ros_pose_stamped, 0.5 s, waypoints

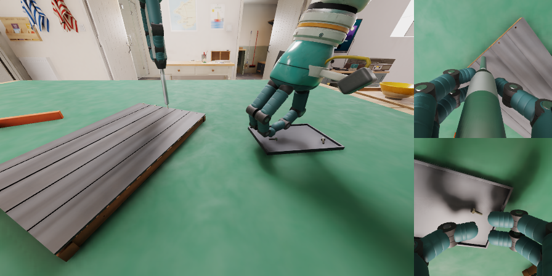R 418 -126 19, 5 16 -99, -43 89 13, 10, tips 0 -14 129, 12 13 130, -12 13 131. L 551 105 146, 1 1 -100, -94 -35 -1, 18, tips 0 20 145, 12 -16 147, -12 -15 145. Base. Camera 183 -1 157, 84 -1 -54, -1 -100 0
right_pose: {position: {x: 0.4178, y: -0.1262, z: 0.0189}, orientation: {x: -0.219, y: 0.972, z: 0.074, w: 0.040}}
right_gripper: {position: 0.0097}
right_thumb: {thumb_x: 0.0000, thumb_y: -0.0139, thumb_z: 0.1291}
right_index: {index_x: 0.0115, index_y: 0.0131, index_z: 0.1305}
right_middle: {middle_x: -0.0115, middle_y: 0.0126, middle_z: 0.1306}
left_pose: {position: {x: 0.5513, y: 0.1047, z: 0.1464}, orientation: {x: -0.821, y: 0.571, z: -0.001, w: 0.006}}
left_gripper: {position: 0.0185}
left_thumb: {thumb_x: 0.0000, thumb_y: 0.0200, thumb_z: 0.1447}
left_index: {index_x: 0.0115, index_y: -0.0160, index_z: 0.1465}
left_middle: {middle_x: -0.0115, middle_y: -0.0151, middle_z: 0.1454}
base: {forward: 0.0000, left: 0.0000, turn_left: 0.000}

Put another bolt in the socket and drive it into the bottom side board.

right_pose: {position: {x: 0.4176, y: -0.1262, z: 0.0189}, orientation: {x: -0.219, y: 0.972, z: 0.074, w: 0.040}}
right_gripper: {position: 0.0100}
right_thumb: {thumb_x: 0.0000, thumb_y: -0.0137, thumb_z: 0.1292}
right_index: {index_x: 0.0115, index_y: 0.0125, index_z: 0.1305}
right_middle: {middle_x: -0.0115, middle_y: 0.0120, middle_z: 0.1306}
left_pose: {position: {x: 0.5515, y: 0.1046, z: 0.1494}, orientation: {x: -0.821, y: 0.571, z: -0.001, w: 0.006}}
left_gripper: {position: 0.0038}
left_thumb: {thumb_x: 0.0000, thumb_y: -0.0070, thumb_z: 0.1318}
left_index: {index_x: 0.0115, index_y: 0.0060, index_z: 0.1366}
left_middle: {middle_x: -0.0115, middle_y: 0.0077, middle_z: 0.1337}
base: {forward: 0.0000, left: 0.0001, turn_left: 0.000}
